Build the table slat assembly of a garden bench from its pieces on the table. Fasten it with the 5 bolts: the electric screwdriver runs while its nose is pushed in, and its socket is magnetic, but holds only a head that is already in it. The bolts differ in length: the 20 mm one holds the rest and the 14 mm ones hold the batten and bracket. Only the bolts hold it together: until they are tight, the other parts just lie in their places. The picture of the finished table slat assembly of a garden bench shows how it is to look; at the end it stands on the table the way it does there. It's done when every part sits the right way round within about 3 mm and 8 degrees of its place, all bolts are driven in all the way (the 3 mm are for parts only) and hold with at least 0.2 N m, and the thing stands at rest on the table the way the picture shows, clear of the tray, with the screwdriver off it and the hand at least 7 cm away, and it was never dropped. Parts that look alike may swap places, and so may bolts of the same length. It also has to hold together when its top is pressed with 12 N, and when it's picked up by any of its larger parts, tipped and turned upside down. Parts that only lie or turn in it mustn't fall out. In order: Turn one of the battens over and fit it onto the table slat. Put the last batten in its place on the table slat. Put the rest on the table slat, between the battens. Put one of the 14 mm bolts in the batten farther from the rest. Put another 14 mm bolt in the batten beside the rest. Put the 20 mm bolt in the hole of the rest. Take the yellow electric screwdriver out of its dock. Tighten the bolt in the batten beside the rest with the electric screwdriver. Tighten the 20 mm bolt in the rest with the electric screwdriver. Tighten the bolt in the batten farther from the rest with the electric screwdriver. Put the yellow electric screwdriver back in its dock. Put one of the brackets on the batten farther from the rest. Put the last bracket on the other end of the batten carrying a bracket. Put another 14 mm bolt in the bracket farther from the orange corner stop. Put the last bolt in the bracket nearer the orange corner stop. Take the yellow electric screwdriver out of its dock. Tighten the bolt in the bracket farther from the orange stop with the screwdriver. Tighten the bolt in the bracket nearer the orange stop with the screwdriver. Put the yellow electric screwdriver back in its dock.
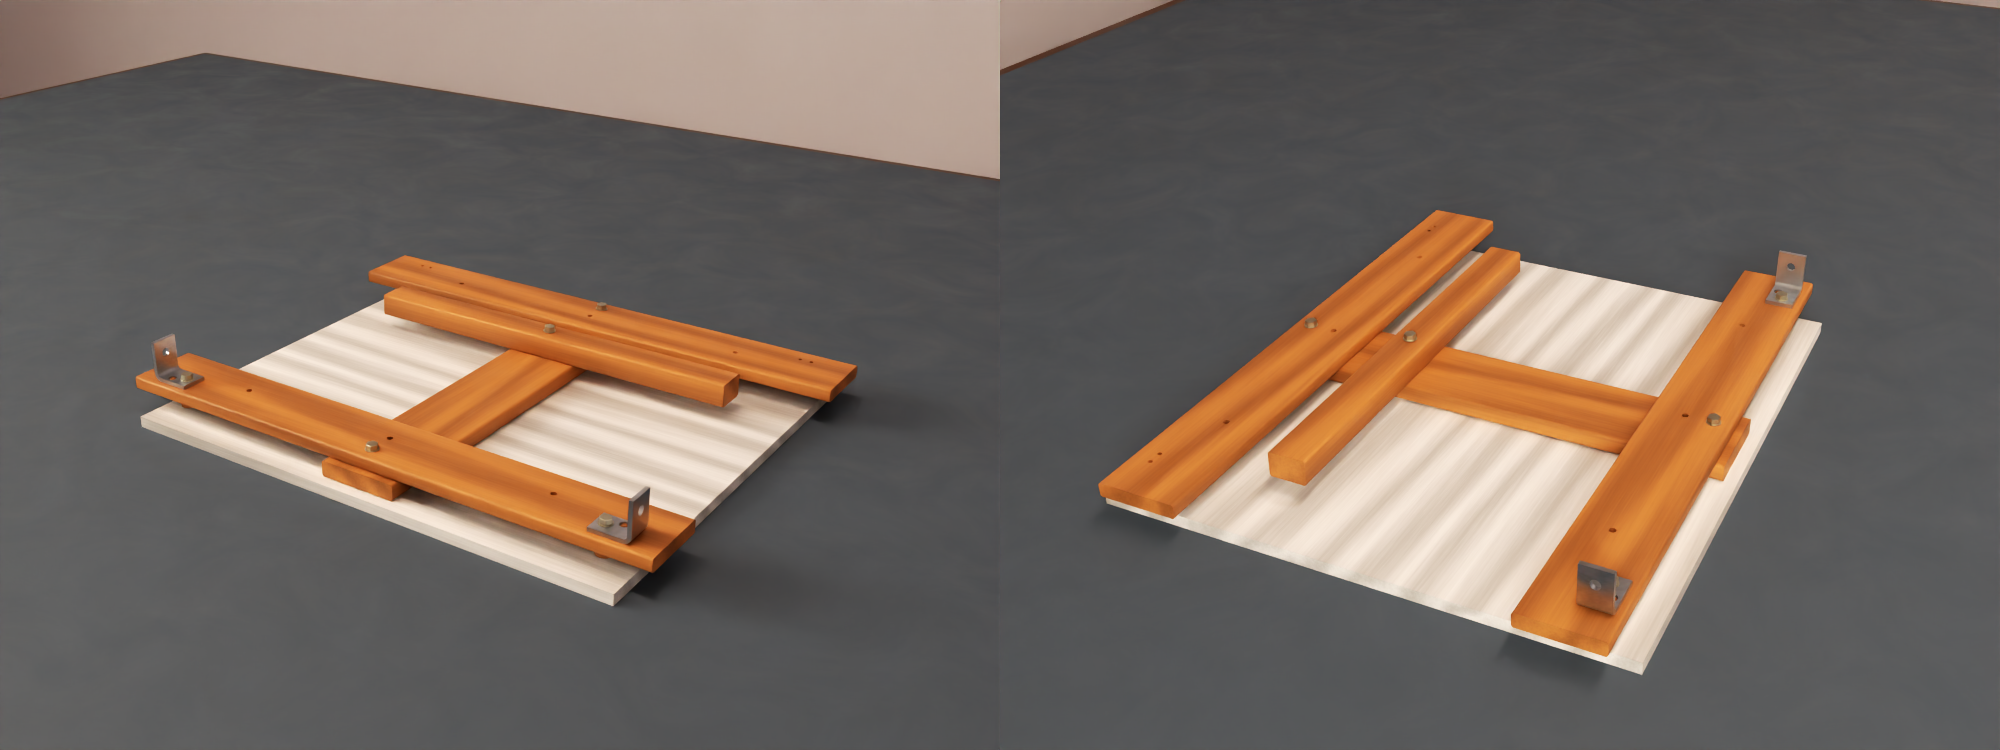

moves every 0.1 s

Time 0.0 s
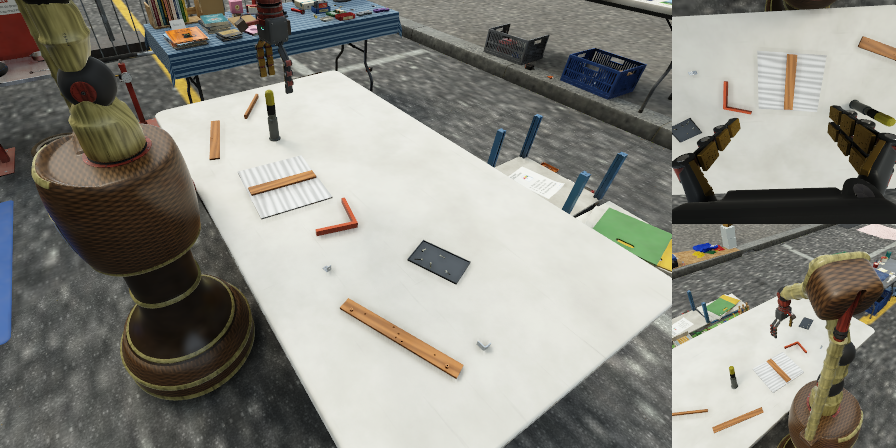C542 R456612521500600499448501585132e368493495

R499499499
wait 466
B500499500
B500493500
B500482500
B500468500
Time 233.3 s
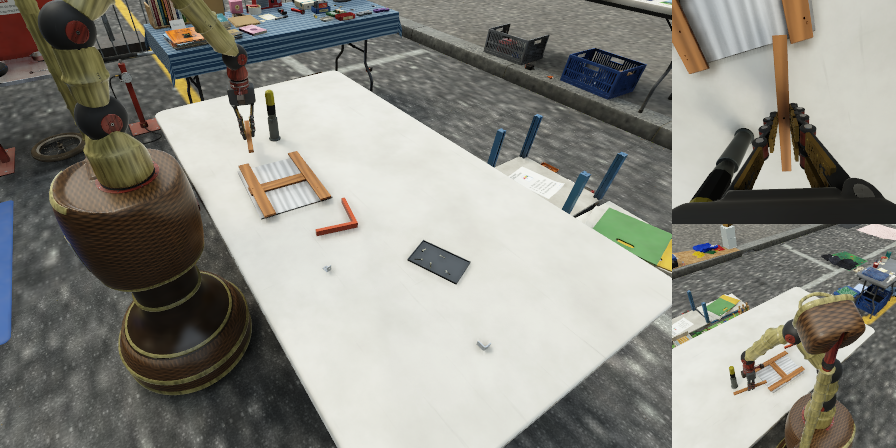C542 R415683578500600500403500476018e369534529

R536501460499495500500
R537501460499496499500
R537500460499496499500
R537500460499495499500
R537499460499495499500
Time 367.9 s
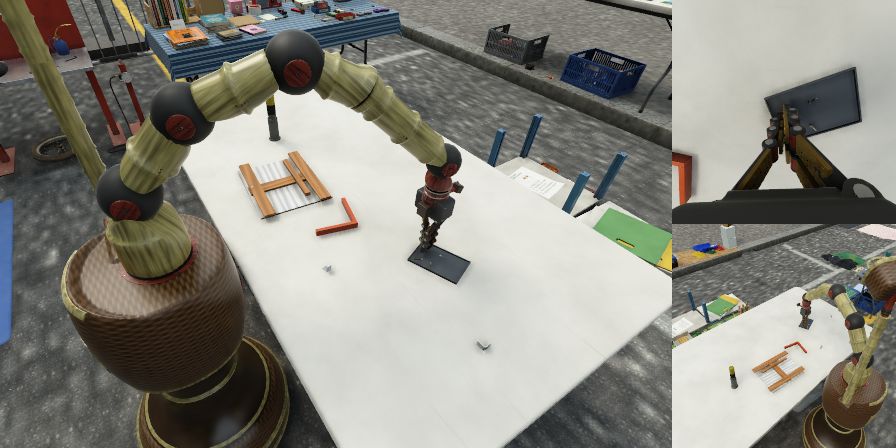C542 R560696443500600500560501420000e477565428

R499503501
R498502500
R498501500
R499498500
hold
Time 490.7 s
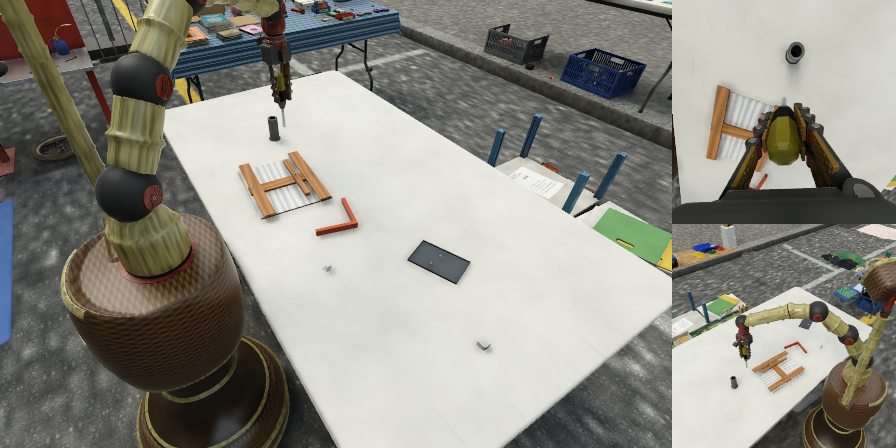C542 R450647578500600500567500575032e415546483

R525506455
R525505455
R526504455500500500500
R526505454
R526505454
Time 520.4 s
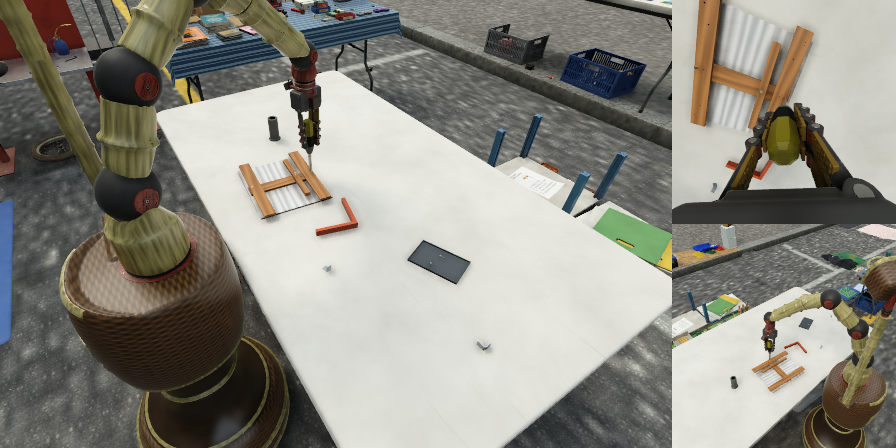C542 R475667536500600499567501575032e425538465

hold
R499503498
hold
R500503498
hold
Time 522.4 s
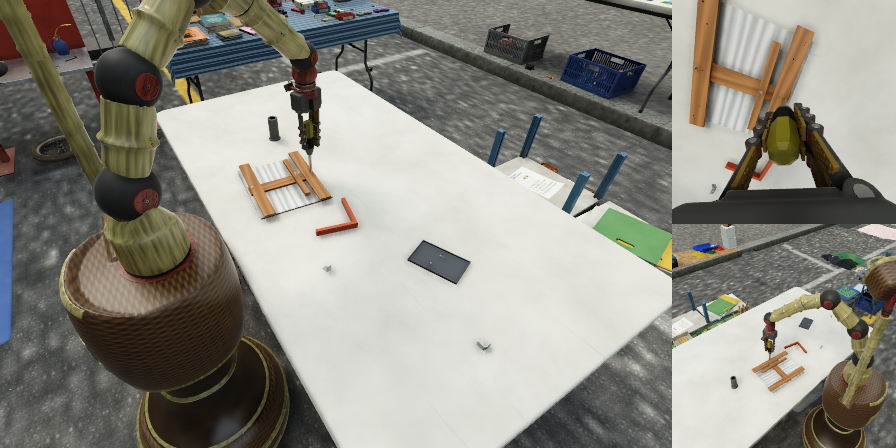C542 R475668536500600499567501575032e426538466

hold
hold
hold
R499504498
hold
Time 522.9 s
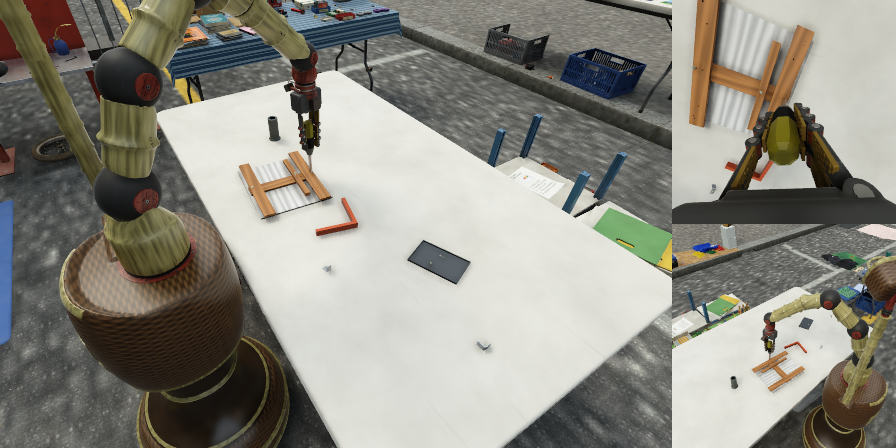C542 R475668536500600499567501575032e426538466

hold
R499503498
hold
hold
R499503498
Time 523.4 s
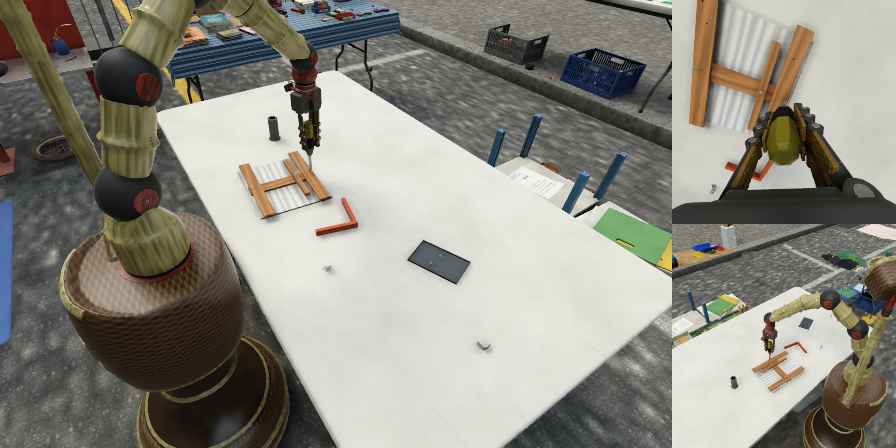C542 R475668536500600499567501575032e426538466

hold
hold
R499504498
hold
hold
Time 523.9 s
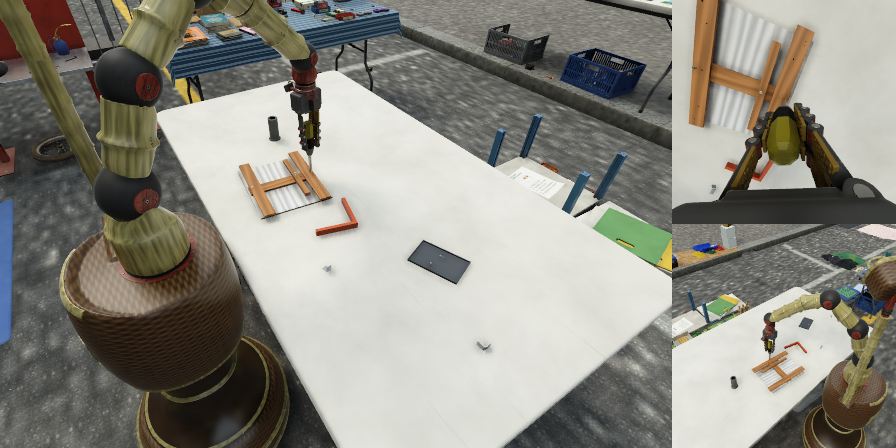C542 R475668536500600499567501575032e426538466

R499503498
hold
hold
R499503498
hold
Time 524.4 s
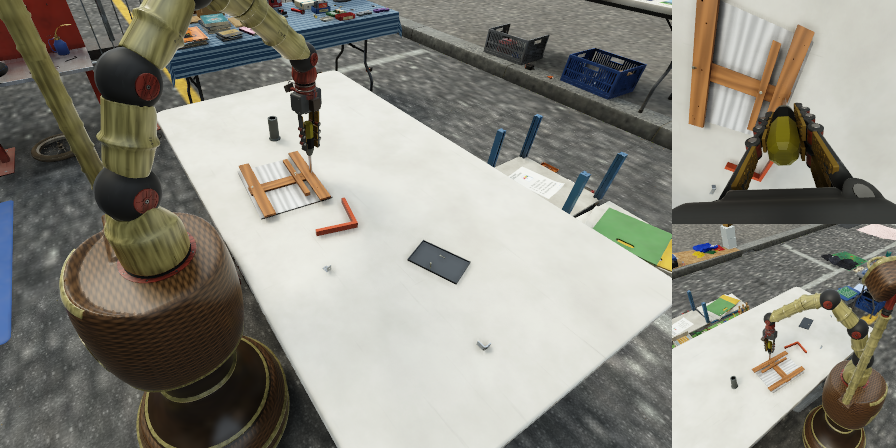C542 R475668536500600499567501575032e426539466

hold
R499504498
hold
R499503498
hold
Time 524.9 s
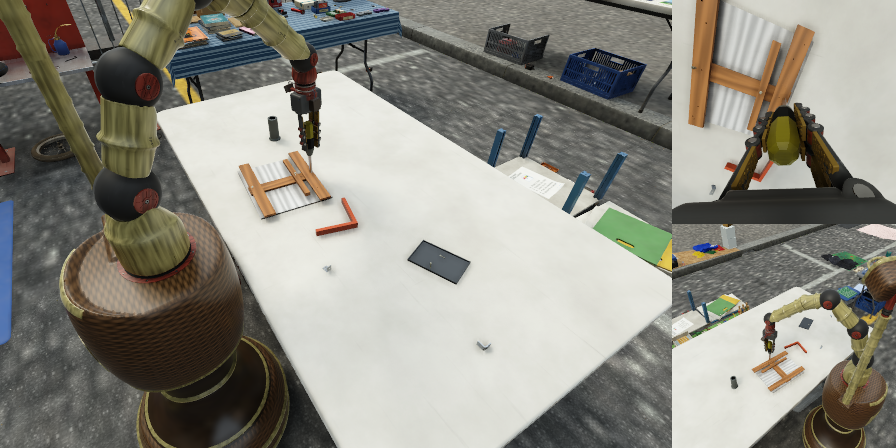C542 R475669536500600499566501575032e426539466

hold
hold
R499504498
hold
R499503498
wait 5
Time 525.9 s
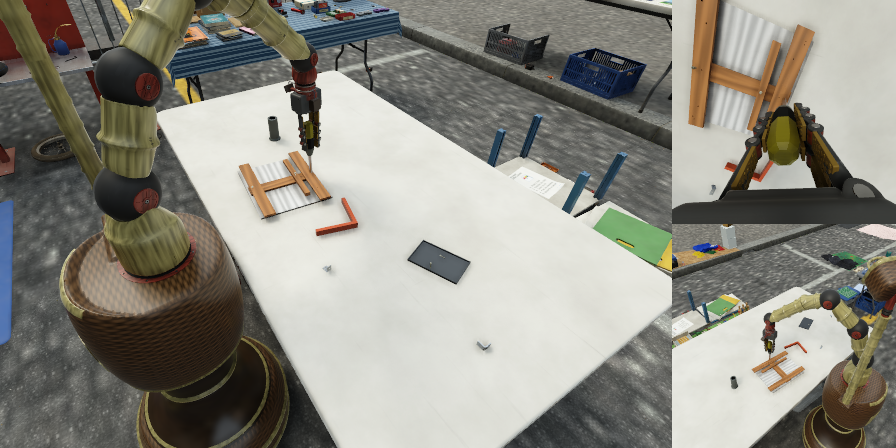C542 R475669536500600499567501575032e426539466

hold
hold
hold
Re500511500
hold
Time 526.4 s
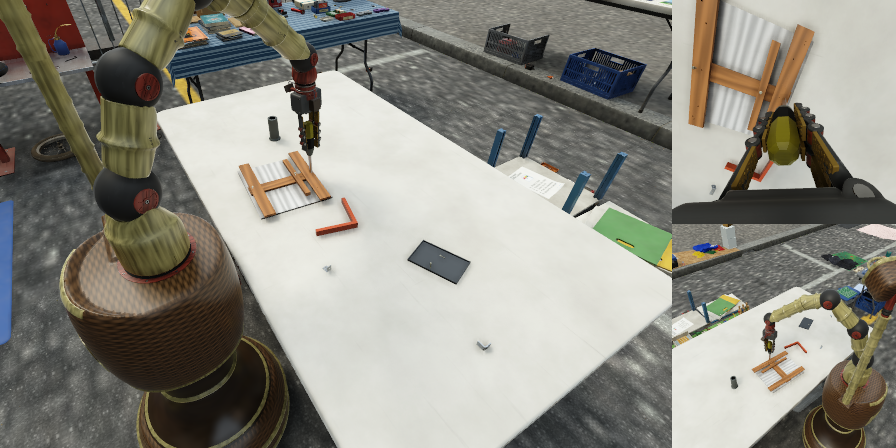C542 R475668536500600499567501575032e426539466

R499504498
hold
hold
hold
R499503498
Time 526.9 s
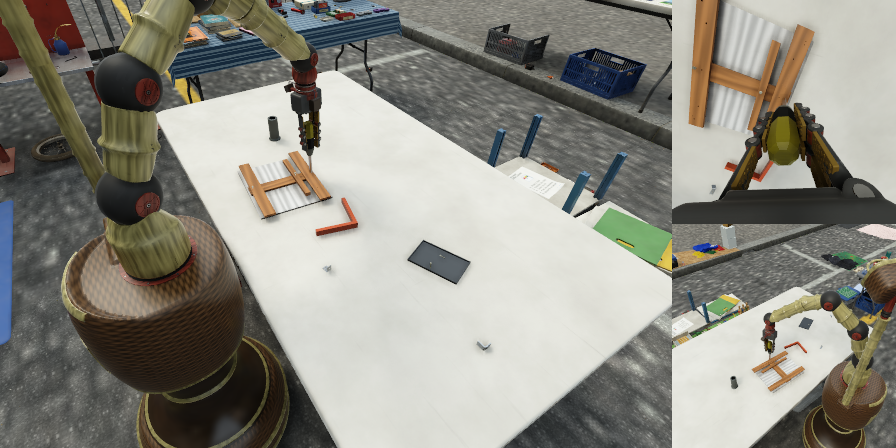C542 R475669536500600499567501575032e425540465

R499502498
R499500498501500499500
R497498497501500498500
R494498496503500495500
R491499493505500492500
R488500492507501489500
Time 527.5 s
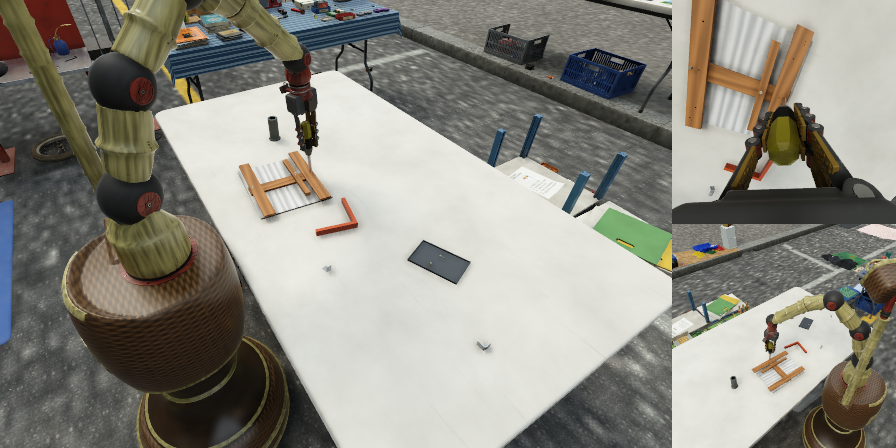C542 R473668535507600503566493575032e421537462

R487501491507501489500
R487502491506500489500
R488503491506500490500
R488503492506500491500
R488503492505499491500
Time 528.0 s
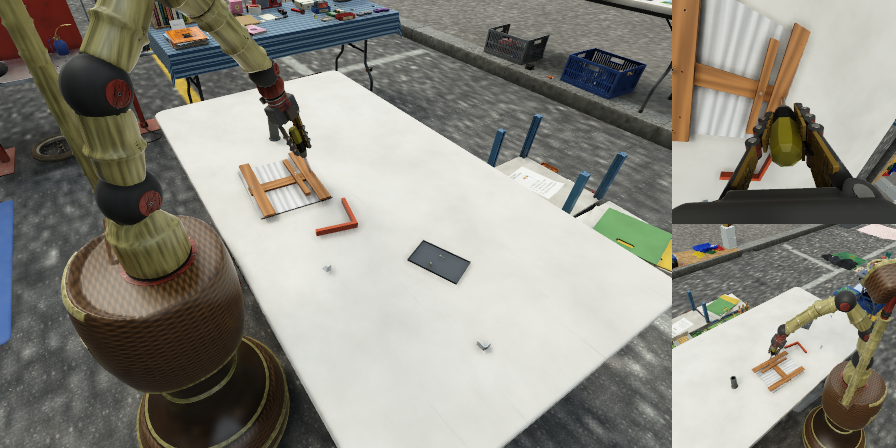C542 R467669530530594517562468571032e410532452

R489502494504499493500
R492499496502500497500
R496495497500500500500
R499492498
R500492498
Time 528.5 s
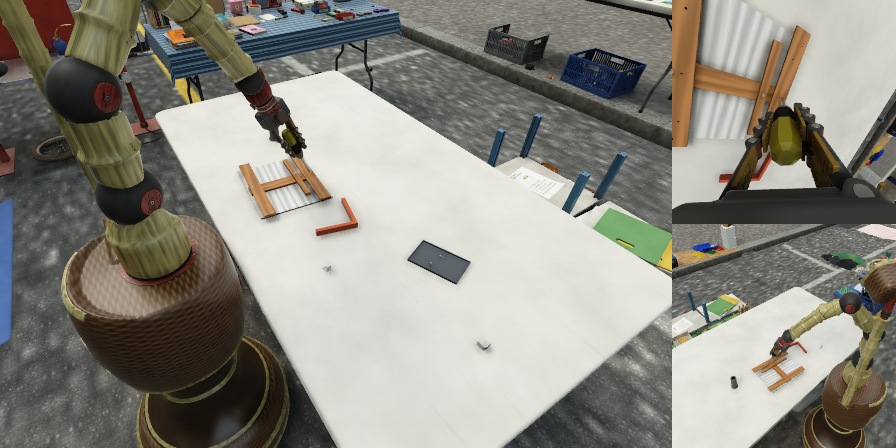C542 R463669529536591521559461571032e406532448

hold
R499496498
hold
hold
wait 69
R500495498500501501500
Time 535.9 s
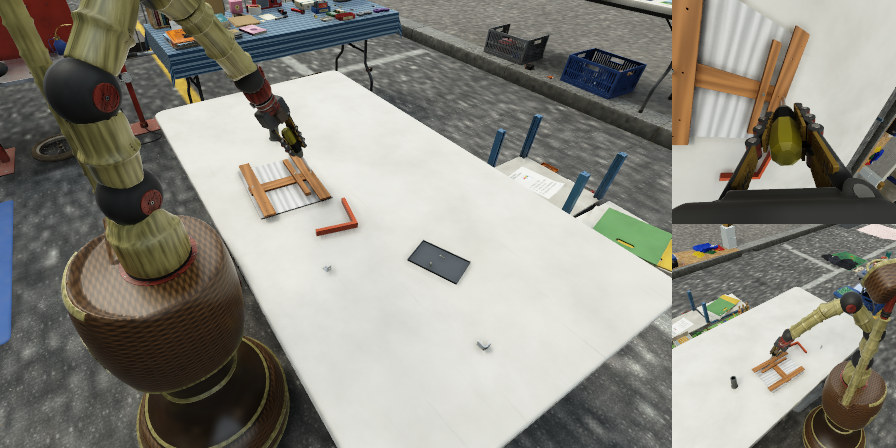C542 R463668529536591521559461570032e406531448

R500491498498501503500
R500484497495501508500
R500478497491502514500
R500474498490502519500
R499475498489501521500
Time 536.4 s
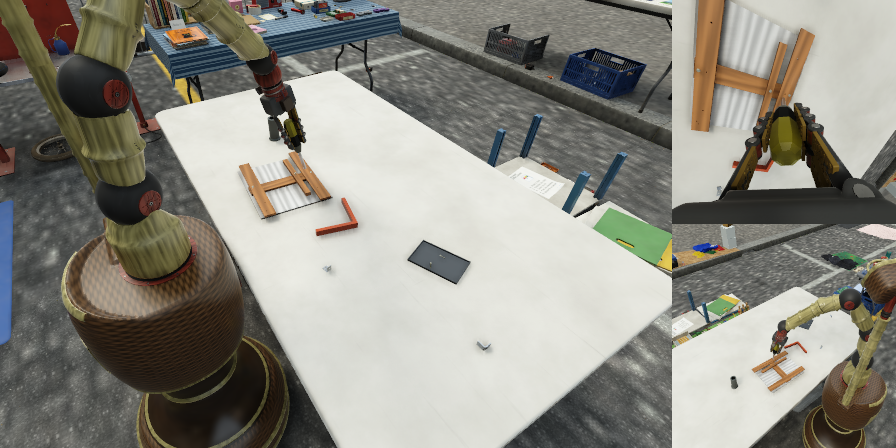C542 R464660528520598509567480572032e409529449

R499482498491501517500
R499492498494500511500
R499499498497500506500
R499501498
hold
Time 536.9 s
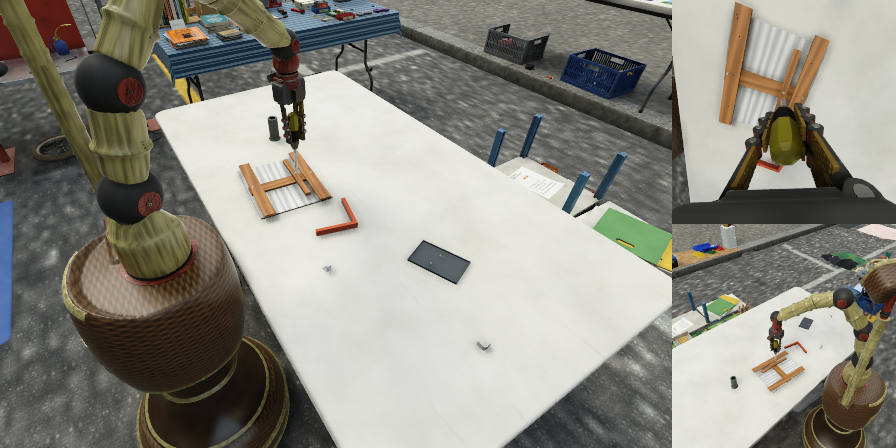C542 R464657528501600499569500573032e415531454

hold
hold
hold
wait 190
R499498499
R499500499
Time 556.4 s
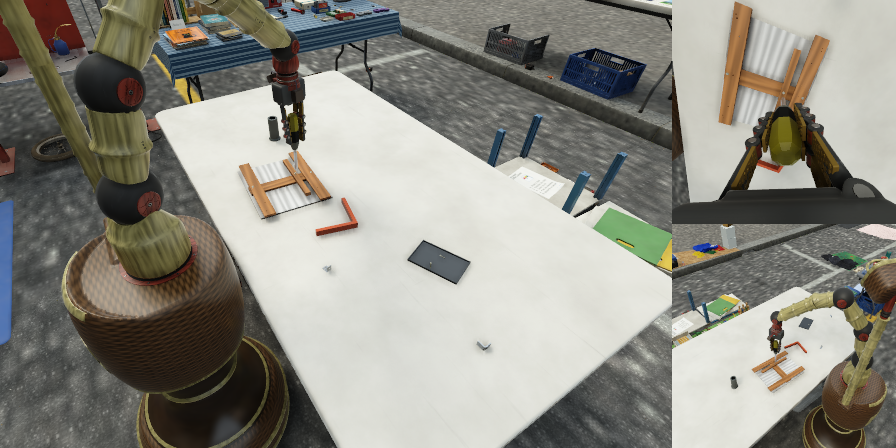C542 R464658528501600499569500573032e415531454

R498501500
R498502501
R497501501
R497501501501500499500
R498501501
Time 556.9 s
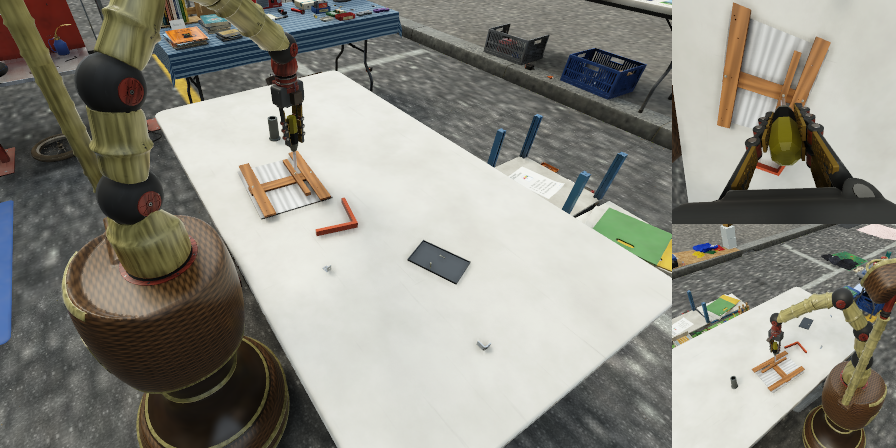C542 R462660529502600500569499573032e415531455

R498502500
R499502500
R499502500
R499501500
R499501499
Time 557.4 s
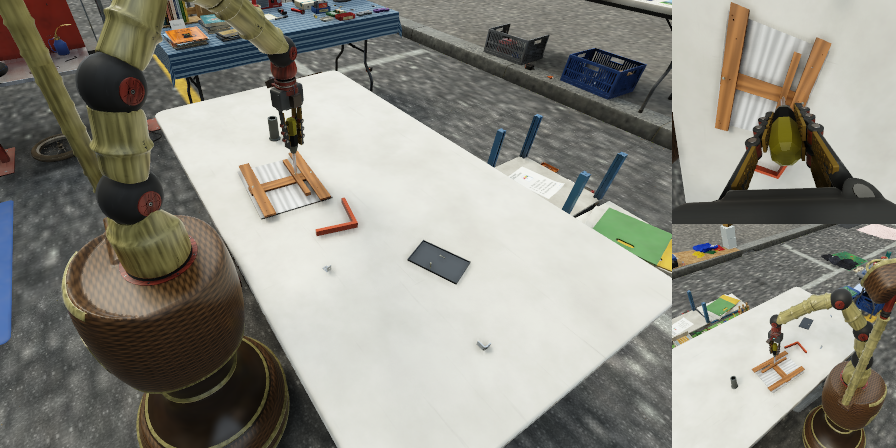C542 R462662530502600500569499573032e415532456

R500501498
hold
hold
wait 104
R499497500
hold
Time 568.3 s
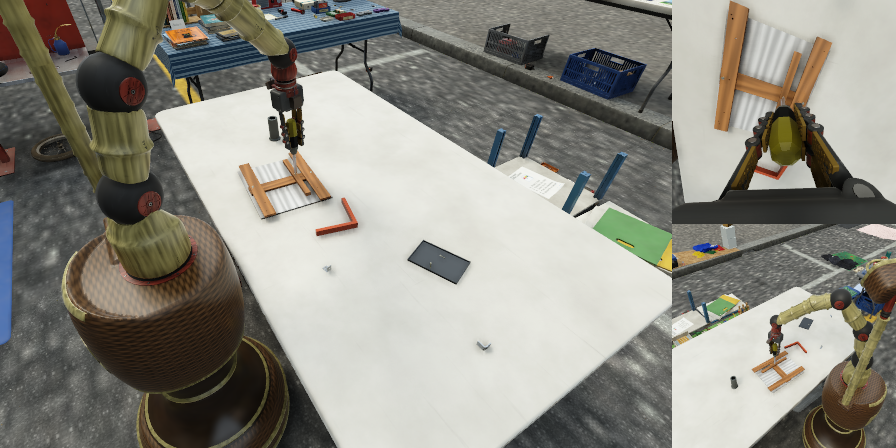C542 R462663530502600500569499573032e416533457

hold
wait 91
R500499499
R500501499
R500503499
R500504498
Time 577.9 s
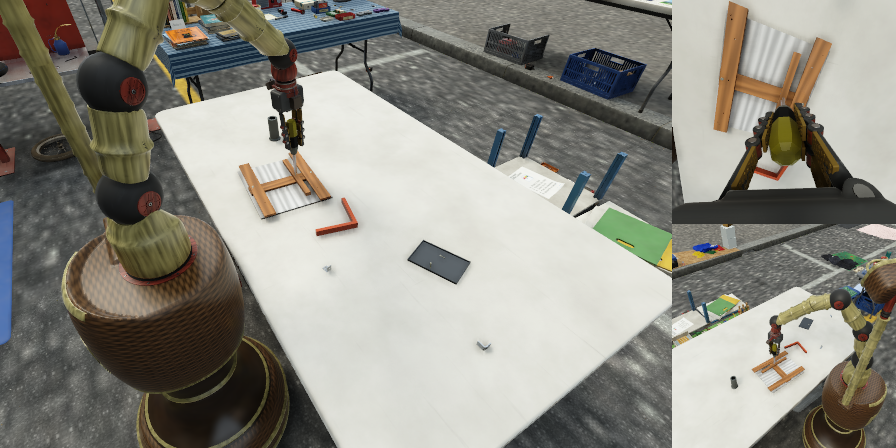C542 R462664530502600500569499573032e416533457

R500505498
hold
hold
hold
R499503497
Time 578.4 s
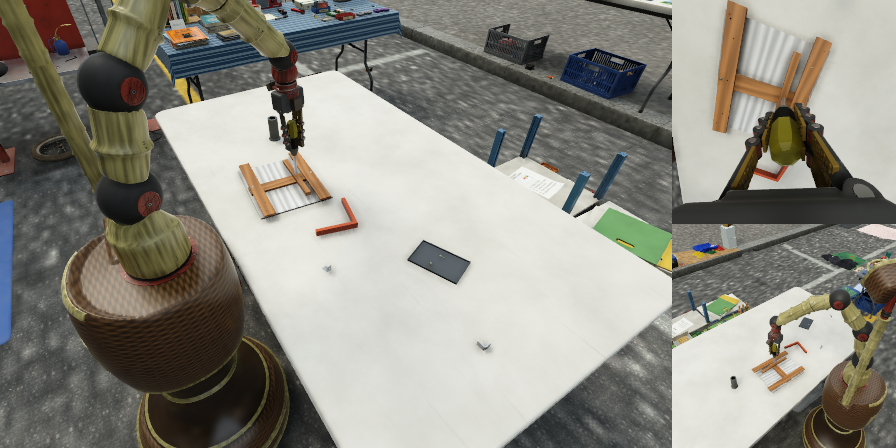C542 R462665530502600500569499572032e416533458

R499502498
R499503498
hold
R499503498
hold
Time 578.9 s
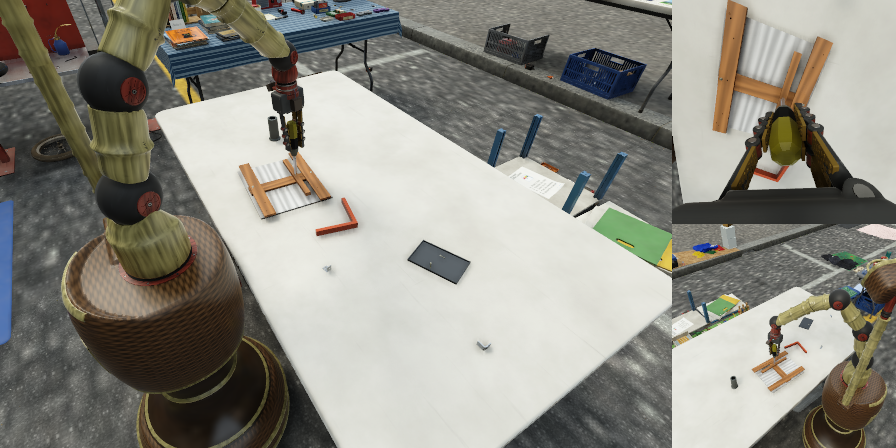C542 R462665530502600500569499573032e417534458

R499503498
hold
R500503498
hold
R500503498
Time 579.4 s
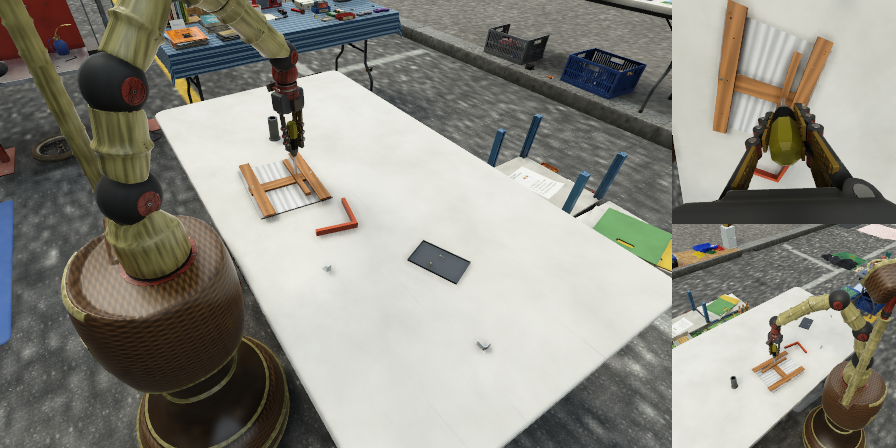C542 R462665530501600499569499573032e417534458

hold
R499503498
hold
R500503498
R500503498
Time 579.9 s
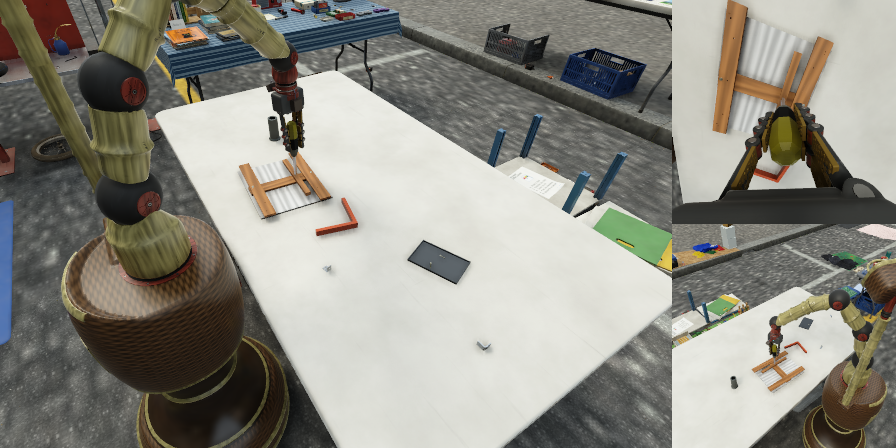C542 R462666530502600499569499573032e417534459

hold
hold
R499504498
hold
R500503498
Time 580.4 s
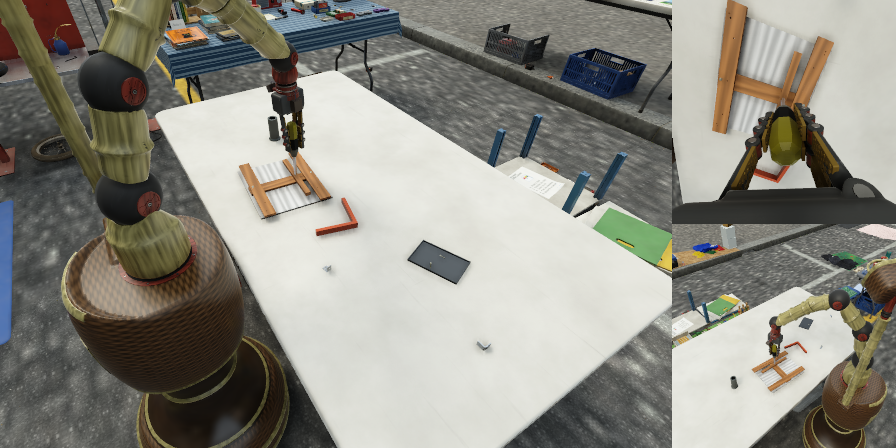C542 R462666530502600499569499573032e417534459

hold
R500503498
hold
hold
hold
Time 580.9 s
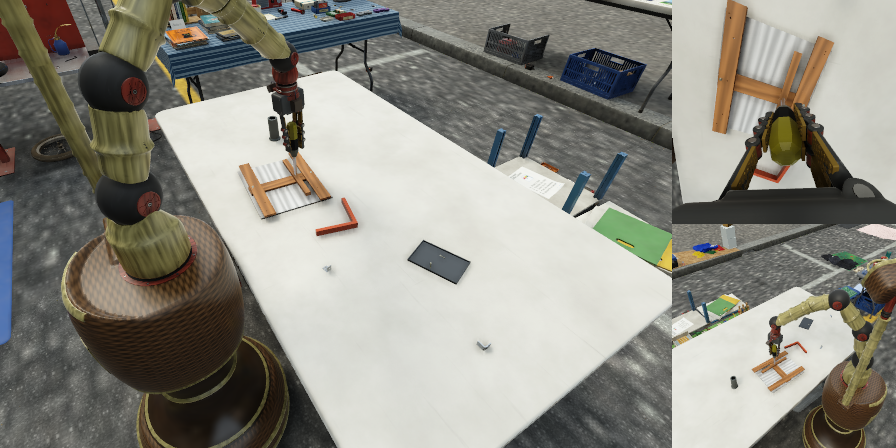C542 R462666530501600499569500572032e417534459

hold
R500504498
hold
hold
R499503498
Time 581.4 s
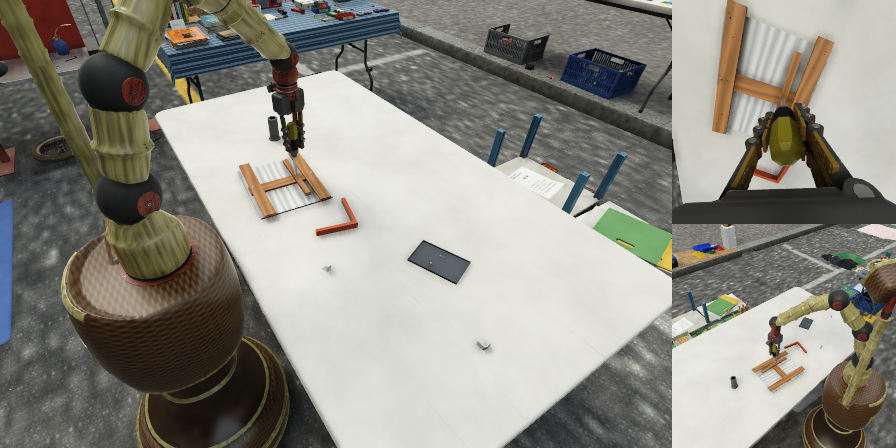C542 R462666530501600499569500572032e417534459

hold
hold
R500503498
hold
hold
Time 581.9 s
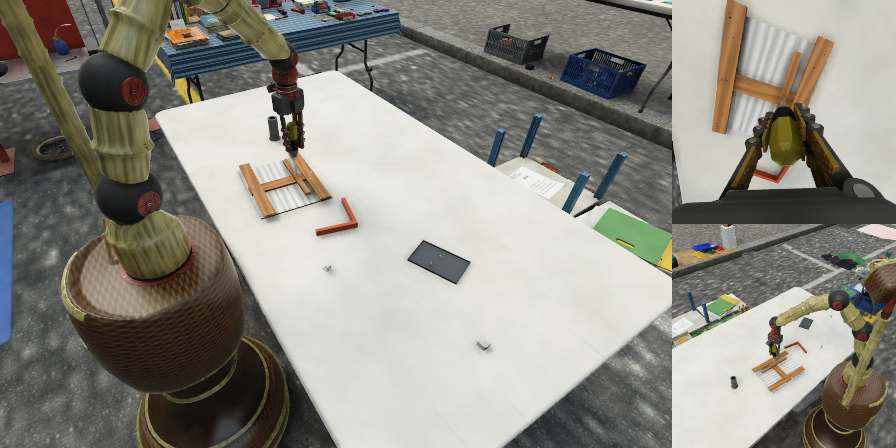C542 R462666530501600499569500573032e417534459

hold
R500503498
hold
R500504498
hold
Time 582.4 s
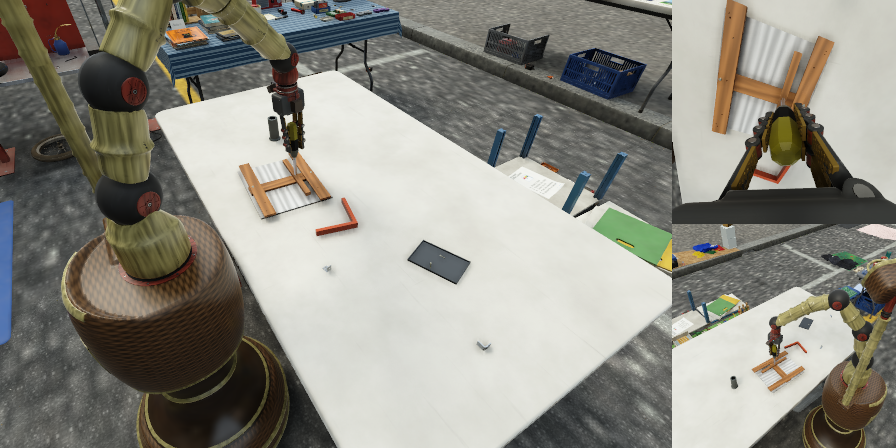C542 R462666530501600499569500572032e417534459

R499503498
hold
hold
R500503498
hold
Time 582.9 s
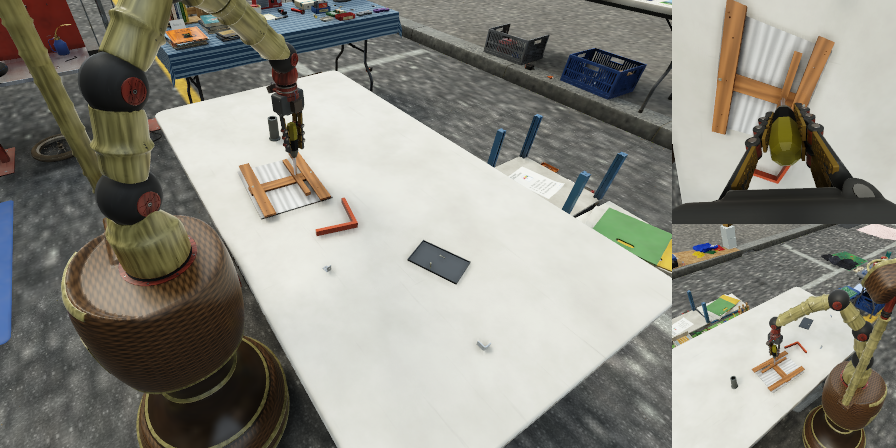C542 R462667530501600499569499573032e417534459

hold
R500503498
hold
R500504498
hold
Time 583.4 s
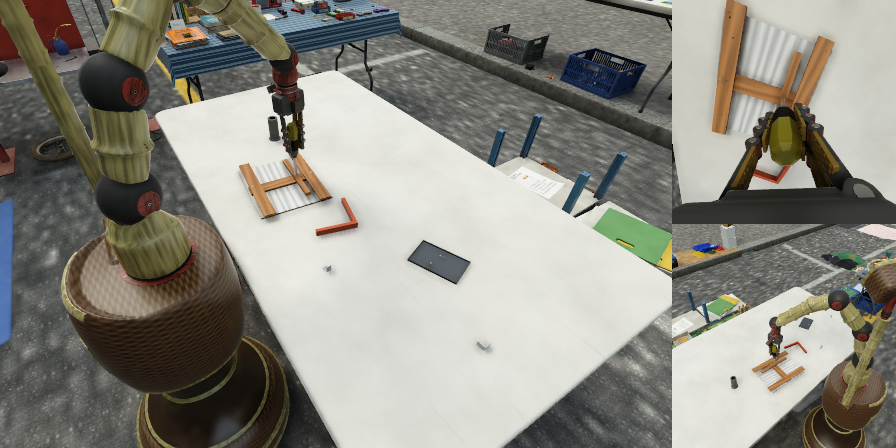C542 R462667530501600499569500573032e417534459

R500503498
hold
hold
R499503498
hold
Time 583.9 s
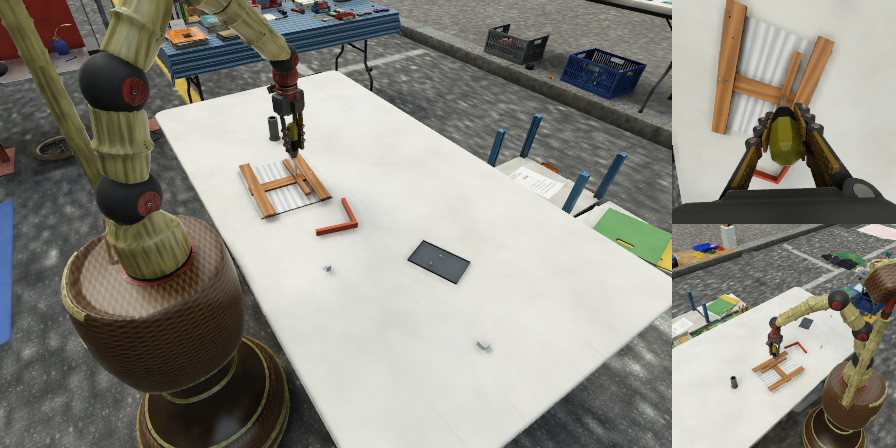C542 R462667530501600499569500572032e417534459

hold
R500503498
hold
hold
hold
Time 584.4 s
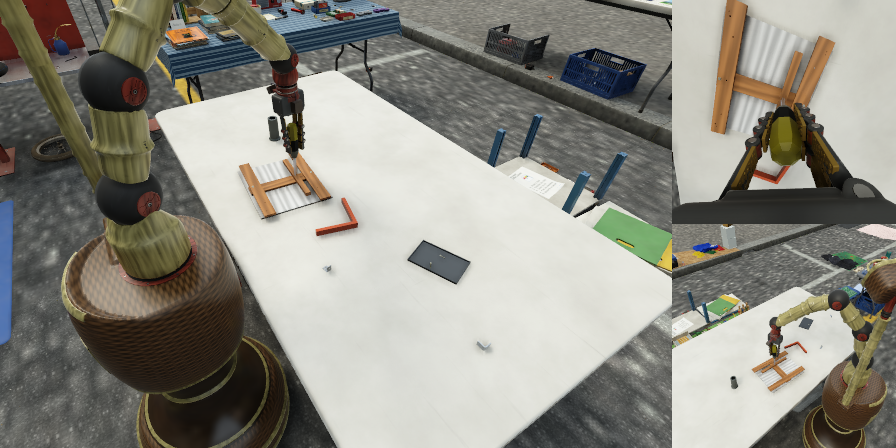C542 R462667530501600499569499573032e417534459

R499504498
hold
R500503498
hold
hold
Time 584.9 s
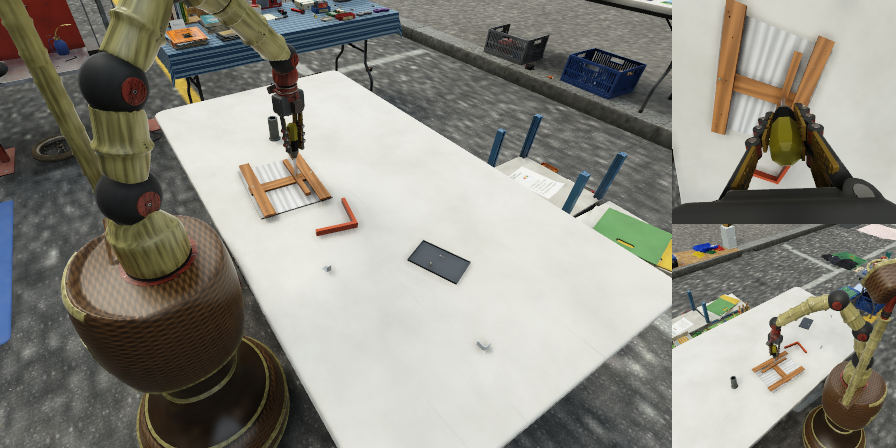C542 R462667530501600499569500573032e417534459

hold
R499504498
hold
hold
hold
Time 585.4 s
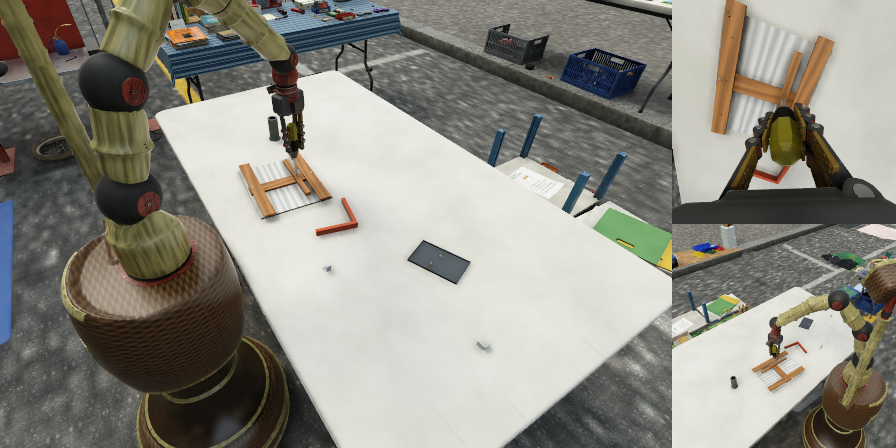C542 R462667530502600499569499573032e417534459

hold
hold
Re498510498
hold
hold
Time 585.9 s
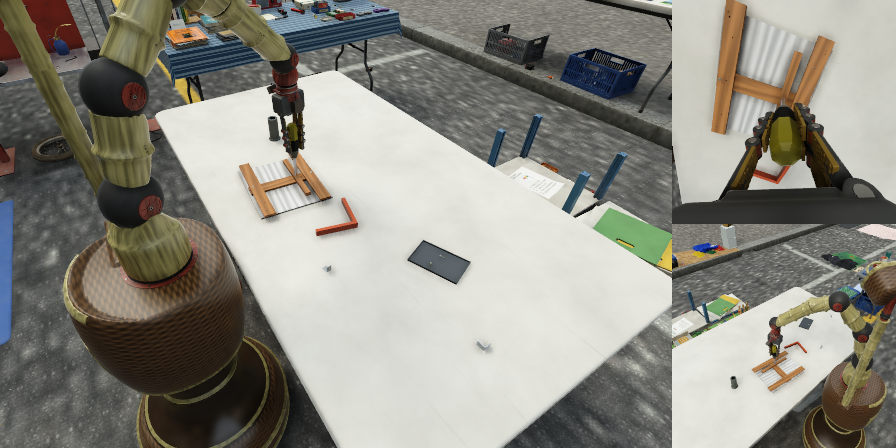C542 R462667530501600499569500573032e417537458

hold
hold
hold
R500502498501500499500
R500501498
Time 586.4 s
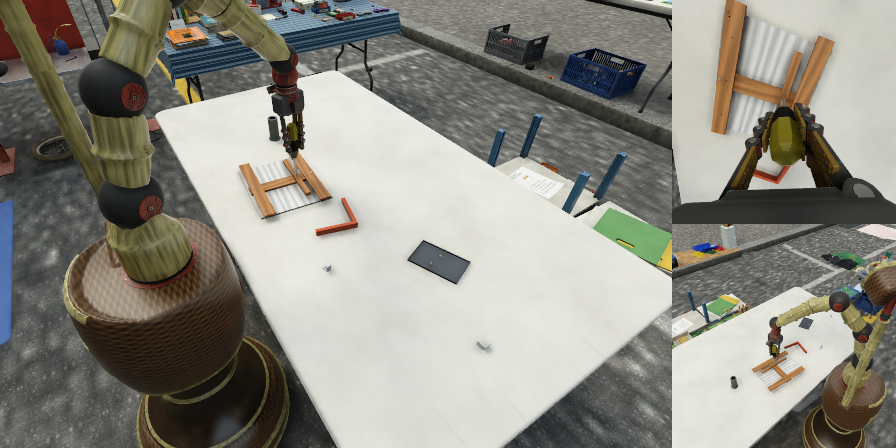C542 R462667530502600500569499573032e416536458

R499498498502500498500
R497497497503500497500
R493497495505500493500
R490499492507501489500
R488499491507500488500
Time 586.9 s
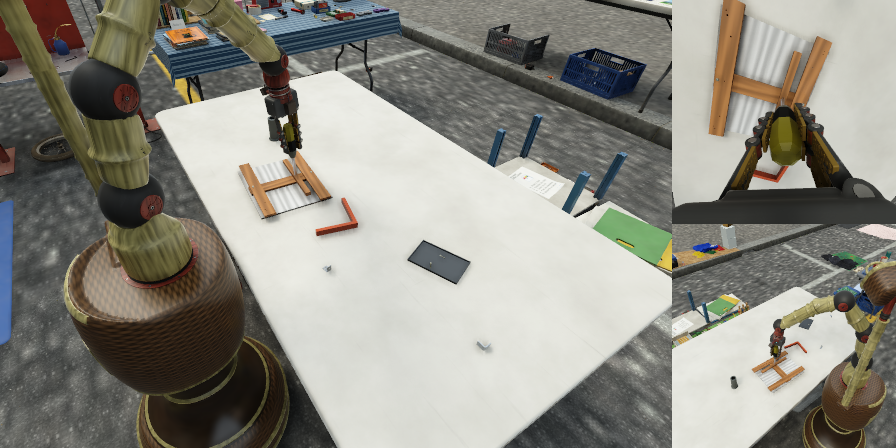C542 R459666528511599506569489572032e411533452

R488500491507500488500
R488501492507500489500
R488502492507500489500
R487502492506500490500
R487502493506499491500
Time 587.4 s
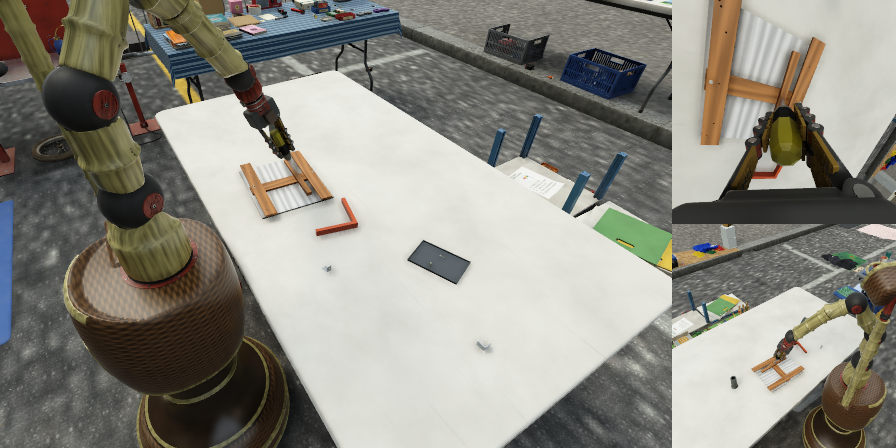C542 R453668524532593519563464569032e401531443

R490499495504499494500
R494495496502499497500
R498492498501500499500
R500491498
hold
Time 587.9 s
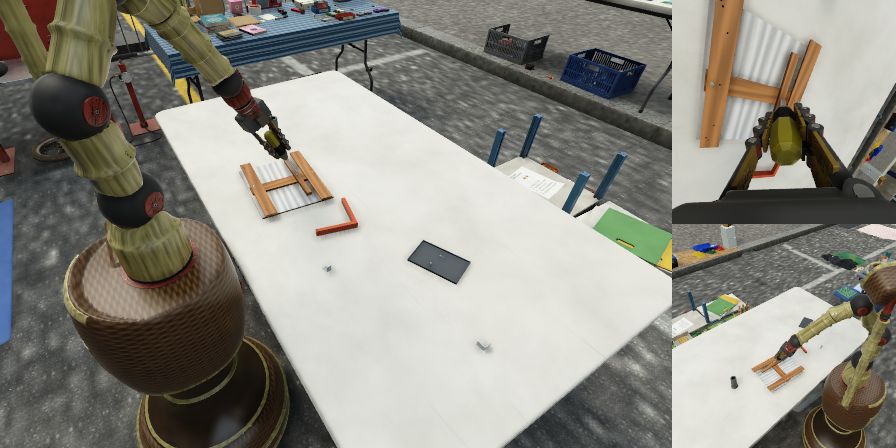C542 R451666523538590523560457568032e398531438

hold
hold
hold
R499497499
hold
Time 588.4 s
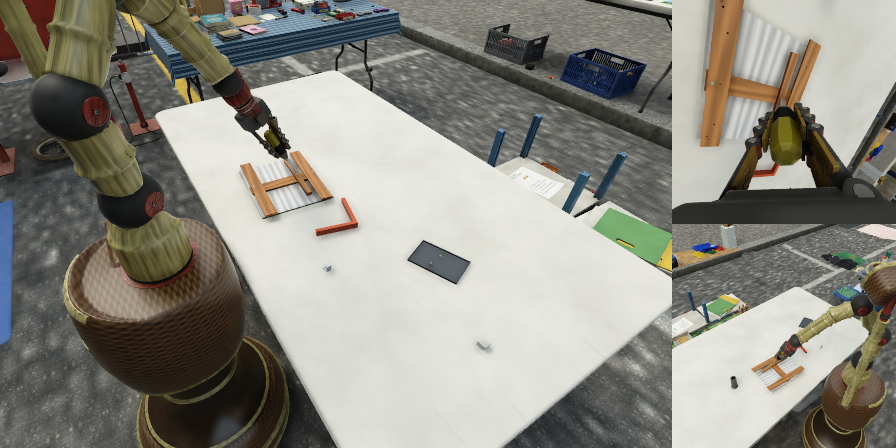C542 R451666523538590523560458568032e398531438

hold
hold
hold
hold
hold
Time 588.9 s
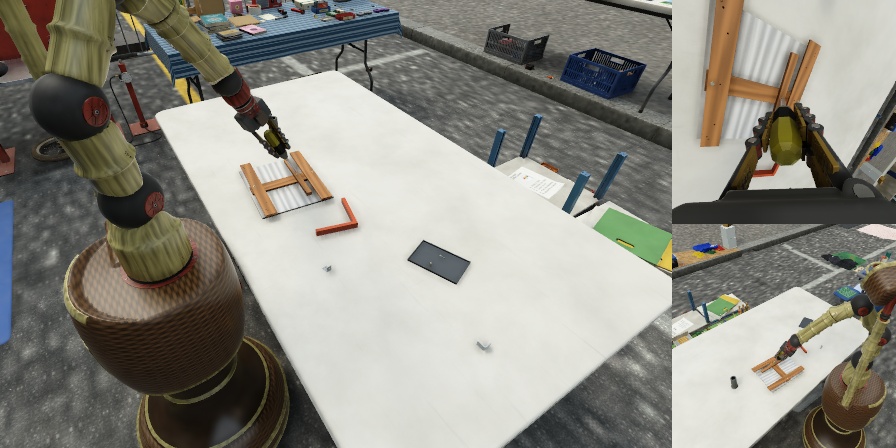C542 R451666523538590523560458568032e398531438

hold
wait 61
R497496497500500501500
R492494495498500503500
R485489491496501507500
R475484486493502513500
